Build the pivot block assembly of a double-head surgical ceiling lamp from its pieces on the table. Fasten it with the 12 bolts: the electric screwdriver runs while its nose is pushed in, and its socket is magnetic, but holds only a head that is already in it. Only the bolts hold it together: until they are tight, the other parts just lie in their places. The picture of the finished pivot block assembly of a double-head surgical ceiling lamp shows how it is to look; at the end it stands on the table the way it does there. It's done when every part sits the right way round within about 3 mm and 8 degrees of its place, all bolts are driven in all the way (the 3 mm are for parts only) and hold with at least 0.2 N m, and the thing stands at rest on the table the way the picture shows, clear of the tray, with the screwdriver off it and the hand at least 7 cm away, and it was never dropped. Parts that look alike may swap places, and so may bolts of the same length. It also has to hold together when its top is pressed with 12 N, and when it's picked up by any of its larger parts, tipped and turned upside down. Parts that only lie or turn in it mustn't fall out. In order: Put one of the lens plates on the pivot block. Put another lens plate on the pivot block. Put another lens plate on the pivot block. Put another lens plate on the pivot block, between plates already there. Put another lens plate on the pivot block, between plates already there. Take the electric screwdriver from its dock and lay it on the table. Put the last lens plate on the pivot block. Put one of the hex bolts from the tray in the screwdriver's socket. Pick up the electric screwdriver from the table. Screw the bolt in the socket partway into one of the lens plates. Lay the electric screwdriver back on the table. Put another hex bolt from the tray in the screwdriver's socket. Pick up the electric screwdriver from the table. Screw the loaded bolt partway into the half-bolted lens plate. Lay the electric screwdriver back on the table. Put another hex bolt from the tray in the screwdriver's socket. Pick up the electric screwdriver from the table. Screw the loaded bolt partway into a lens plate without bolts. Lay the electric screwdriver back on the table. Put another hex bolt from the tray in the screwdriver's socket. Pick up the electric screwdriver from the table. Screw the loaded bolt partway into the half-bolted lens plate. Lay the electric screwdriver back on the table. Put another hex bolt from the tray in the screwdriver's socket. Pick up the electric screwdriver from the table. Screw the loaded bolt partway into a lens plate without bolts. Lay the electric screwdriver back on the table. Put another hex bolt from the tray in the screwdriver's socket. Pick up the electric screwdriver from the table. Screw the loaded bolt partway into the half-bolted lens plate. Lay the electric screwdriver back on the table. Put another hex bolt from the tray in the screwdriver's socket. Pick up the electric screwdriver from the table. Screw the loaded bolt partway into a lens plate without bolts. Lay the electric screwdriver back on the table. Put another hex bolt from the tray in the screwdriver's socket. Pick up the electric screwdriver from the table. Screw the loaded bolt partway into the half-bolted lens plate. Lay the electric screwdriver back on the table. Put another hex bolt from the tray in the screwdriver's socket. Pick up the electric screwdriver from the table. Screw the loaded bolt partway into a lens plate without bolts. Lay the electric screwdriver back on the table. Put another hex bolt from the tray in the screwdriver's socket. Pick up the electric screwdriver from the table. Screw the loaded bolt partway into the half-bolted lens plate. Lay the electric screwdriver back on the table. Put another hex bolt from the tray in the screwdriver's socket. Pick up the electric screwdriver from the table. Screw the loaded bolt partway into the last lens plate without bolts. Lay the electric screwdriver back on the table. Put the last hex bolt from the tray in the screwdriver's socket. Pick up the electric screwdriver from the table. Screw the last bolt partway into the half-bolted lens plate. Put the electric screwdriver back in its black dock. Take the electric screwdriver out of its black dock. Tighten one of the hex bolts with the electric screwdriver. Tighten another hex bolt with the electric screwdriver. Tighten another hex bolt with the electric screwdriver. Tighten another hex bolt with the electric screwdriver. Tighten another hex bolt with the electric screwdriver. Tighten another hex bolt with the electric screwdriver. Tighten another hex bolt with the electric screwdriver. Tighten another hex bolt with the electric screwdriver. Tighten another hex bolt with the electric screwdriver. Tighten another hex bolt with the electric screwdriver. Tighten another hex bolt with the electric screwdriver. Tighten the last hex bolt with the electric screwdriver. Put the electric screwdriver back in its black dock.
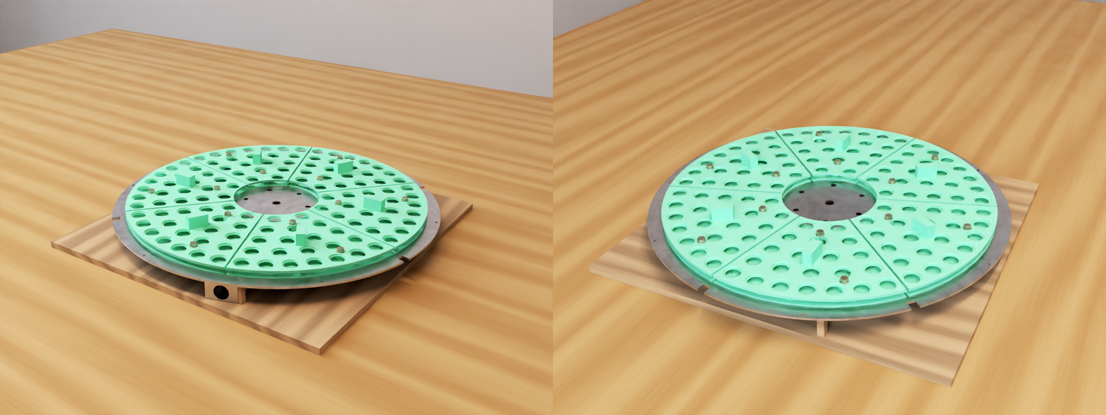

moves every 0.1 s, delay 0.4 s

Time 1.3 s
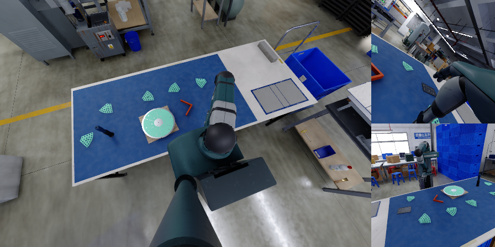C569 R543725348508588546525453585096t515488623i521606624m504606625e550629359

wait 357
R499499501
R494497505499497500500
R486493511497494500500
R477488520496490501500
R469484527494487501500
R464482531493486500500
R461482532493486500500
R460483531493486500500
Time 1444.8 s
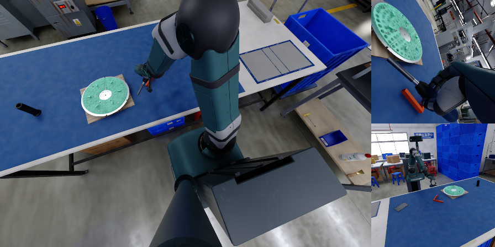C569 R445642380503593537414484548024t516529623i521568625m504568625e508531304

R536515508491517502500
R529519507493513502500
R518523505495509501500
R511525503
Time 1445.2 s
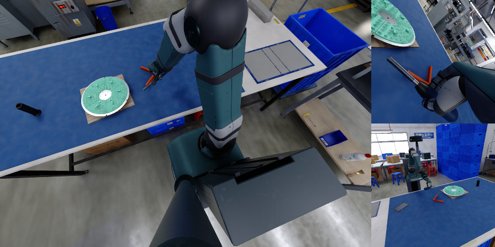C569 R461647384506599515432492573024t516529623i521568625m504568625e512531307

R505521502500502500500
R502514502
R501506501500500500500
hold
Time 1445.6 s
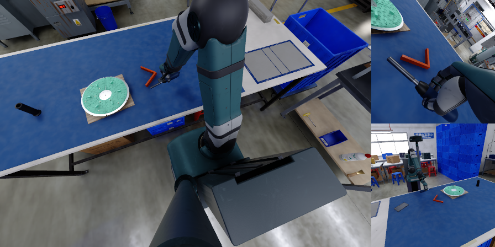C569 R472655386504600503449500586024t516529623i521568625m504568625e513533312

hold
R501499500
hold
hold
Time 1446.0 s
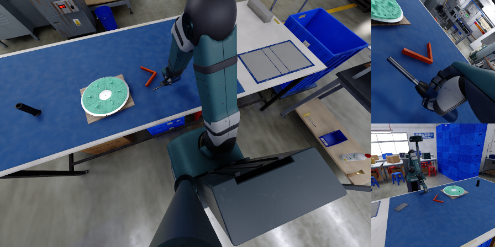C569 R473662387504600502450500587024t516529623i521568625m504568625e511536317

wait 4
R500504500
R500510500
R500515500
R501517499
R501516499t501525491
R501513499
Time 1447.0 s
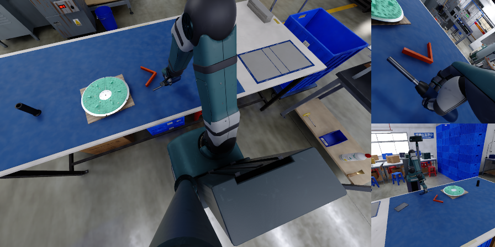C569 R473663387504600502450500587024t516529623i521568625m504568625e510537318

R500510500
R500507500t502525491
R500505500t503525491m500491497
R501504500
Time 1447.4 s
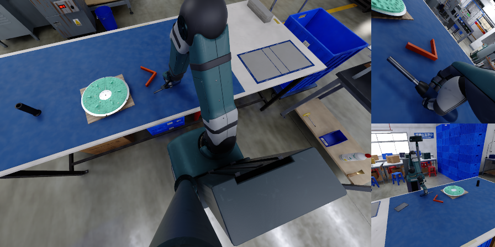C569 R473670386504600502450500587024t516529623i521568625m504568625e508540323

R501503500
hold
hold
hold
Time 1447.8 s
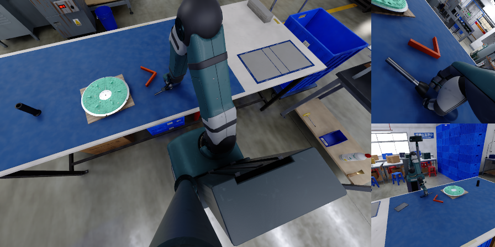C569 R473673386504600502450500587024t515529623i521567625m504568625e507542325

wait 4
Rt503525491
R501502500t502517495i500489497m500494498
Rt500504499i500497499m500499499
Rt500498500i500502500m500502500
Rt500497500i500504500m500504500
R501502500t500493500i500507500m500507500
Rt500491500i500508500m500507500
